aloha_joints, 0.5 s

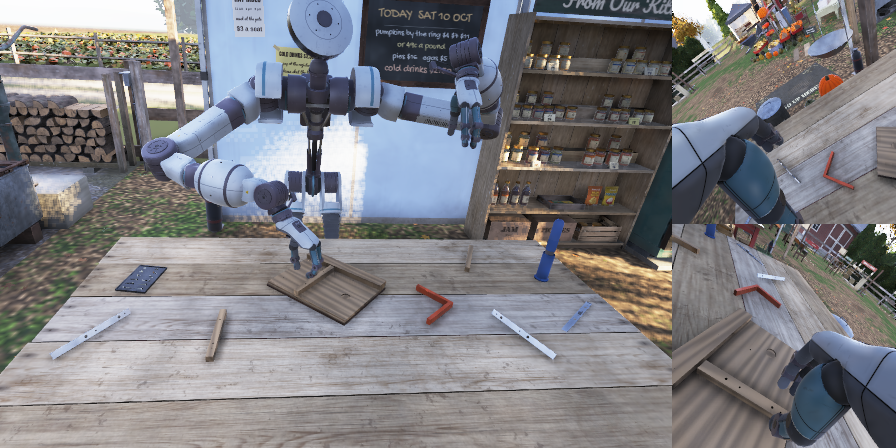R joints 78 46 -76 111 55 -52 16, 649 -50 89, 0 0 -100, 64 77 0, 38, tips 21 29 153, 30 87 155, 6 87 154. L joints 68 76 -13 126 77 -95 38, 560 411 500, 0 0 -100, -100 0 0, 119, tips 21 14 152, 30 -130 154, 6 -130 154. Torso joints 488. Base. Camera 1712 -74 750, -90 10 -43, 8 100 5
[1.181, 1.329, -0.219, 2.198, 1.340, -1.662, 0.661, 1.00, 0.021, 0.014, 0.152, 0.030, -0.130, 0.154, 0.006, -0.130, 0.154, 1.365, 0.798, -1.330, 1.932, 0.963, -0.904, 0.277, 0.32, 0.021, 0.029, 0.153, 0.030, 0.087, 0.155, 0.006, 0.087, 0.154, 0.488, 0.000, 0.000, 0.000]

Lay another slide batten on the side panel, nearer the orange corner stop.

[1.181, 1.328, -0.220, 2.198, 1.340, -1.663, 0.661, 1.00, 0.021, 0.014, 0.152, 0.030, -0.130, 0.154, 0.006, -0.130, 0.154, 1.425, 0.827, -1.327, 1.703, 1.379, -0.841, -0.299, 0.35, 0.021, 0.027, 0.153, 0.030, 0.089, 0.155, 0.006, 0.089, 0.154, 0.488, 0.000, 0.000, 0.000]
